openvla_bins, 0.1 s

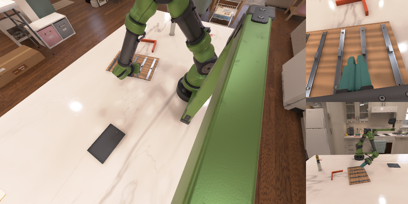R -102 -223 666, 17 -41 90, 98 17 -10, 5. Camera 530, 0 -50 -87

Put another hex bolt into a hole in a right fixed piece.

133 129 126 109 122 121 9
